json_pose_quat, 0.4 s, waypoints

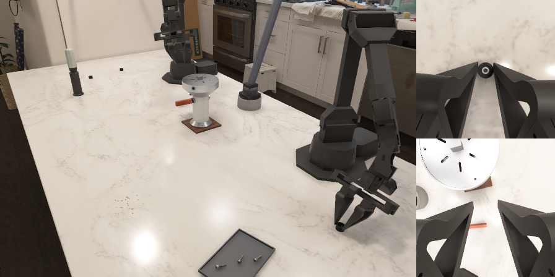R 288 -64 228, 2 29 -96, 99 -16 -3, 31. L 265 671 18, 50 -2 -87, -1 -100 1, 19. Camera 831 974 565, -47 -73 -49, -84 54 0
{"right": {"position": [0.288, -0.064, 0.228], "rotation": [0.105, -0.753, -0.641, -0.104], "gripper": 0.031}, "left": {"position": [0.265, 0.671, 0.018], "rotation": [0.007, 0.966, -0.005, 0.257], "gripper": 0.019}}

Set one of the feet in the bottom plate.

{"right": {"position": [0.315, -0.151, 0.217], "rotation": [0.082, -0.811, -0.573, -0.084], "gripper": 0.033}, "left": {"position": [0.267, 0.673, 0.032], "rotation": [0.003, 0.965, -0.008, 0.261], "gripper": 0.015}}
